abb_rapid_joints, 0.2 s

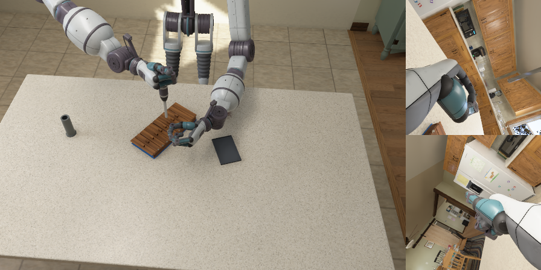R joints 101 41 -109 98 -106 -18 -74, 736 74 497, -16 99 2, 99 16 -3, 0, tips 85 117 98, 32 44 79, 7 42 72. L joints 25 11 -18 78 116 -31 0, 749 -1 181, 14 -97 18, -99 -13 8, 0, tips 24 -49 133, 28 -65 136, 9 -54 86. Torso joints 559. Base. Camera 1721 210 1376, -63 -4 -77, -8 100 1
T_ROB_R: MoveAbsJ [100.6,40.6,-109.0,98.0,-106.2,-18.2,-73.6], vmax, fine, tool0;
T_ROB_R: g_MoveTo 0.0;
T_ROB_R: Set_thumb [84.7,117.2,98.4];
T_ROB_R: Set_index [31.6,44.0,79.1];
T_ROB_R: Set_middle [6.5,42.5,71.9];
T_ROB_L: MoveAbsJ [24.7,11.3,-17.6,77.8,115.9,-30.7,-0.1], vmax, fine, tool0;
T_ROB_L: g_MoveTo 0.0;
T_ROB_L: Set_thumb [24.3,-49.0,133.2];
T_ROB_L: Set_index [27.8,-64.5,135.7];
T_ROB_L: Set_middle [9.0,-54.0,86.2];
Set_torso [559.3];
Set_base [0.0,0.0,0.0];

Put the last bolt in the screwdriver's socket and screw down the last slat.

T_ROB_R: MoveAbsJ [93.4,41.7,-101.6,99.9,-87.1,-14.5,-97.8], vmax, fine, tool0;
T_ROB_R: Set_thumb [83.4,118.2,98.3];
T_ROB_R: Set_index [32.0,46.2,75.6];
T_ROB_R: Set_middle [6.9,46.5,68.9];
T_ROB_L: MoveAbsJ [24.7,11.3,-17.6,77.9,115.9,-30.7,0.0], vmax, fine, tool0;
T_ROB_L: Set_thumb [24.4,-50.9,132.3];
T_ROB_L: Set_index [27.9,-63.5,135.2];
Set_base [0.1,-0.1,0.0];
